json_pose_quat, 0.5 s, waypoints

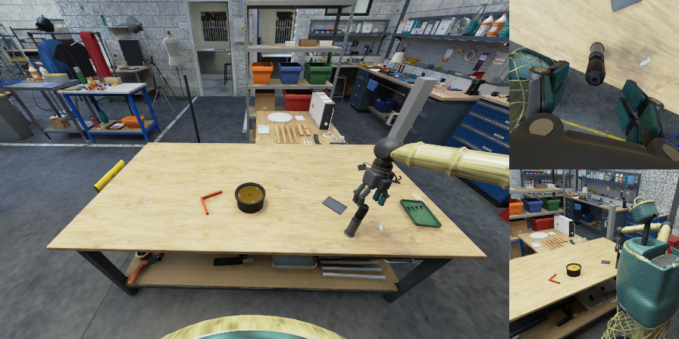R 657 -452 237, -13 -1 -99, 16 -99 -1, 80. Base. Camera 137 1 797, 79 2 -61, 3 -100 0
{"arm": {"position": [0.657, -0.452, 0.237], "rotation": [0.002, 0.995, 0.080, -0.065], "gripper": 0.080}, "base": [0.000, 0.000, 0.000]}

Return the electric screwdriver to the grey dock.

{"arm": {"position": [0.657, -0.452, 0.289], "rotation": [0.003, 0.995, 0.080, -0.067]}}
